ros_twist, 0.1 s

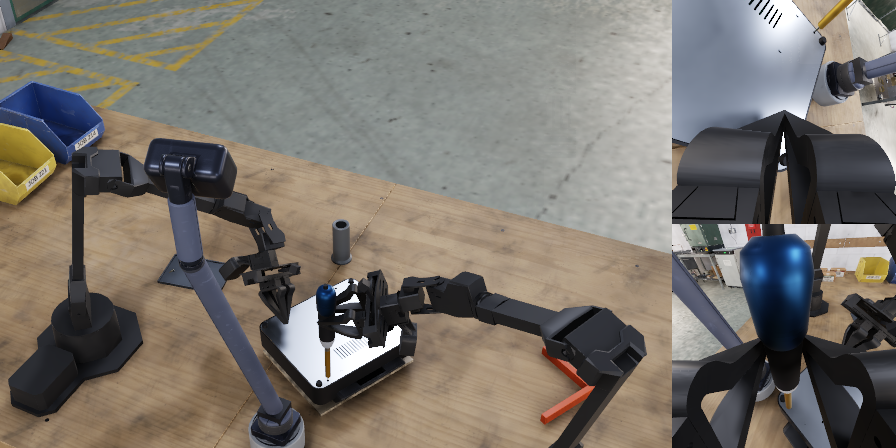R 108 -52 243, -33 88 -34, 94 35 0, 29. L 195 85 104, -51 -49 -71, -85 14 51, 0. Camera -810 -521 1282, 70 34 -63, 42 -91 -2

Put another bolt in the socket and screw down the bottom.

right_twist: {linear: {x: -0.002, y: -0.003, z: -0.013}, angular: {x: 0.00, y: 0.00, z: 0.00}}
right_gripper: {position: 0.024}
left_twist: {linear: {x: 0.000, y: 0.000, z: 0.000}, angular: {x: 0.00, y: 0.00, z: 0.00}}
left_gripper: {position: 0.000}
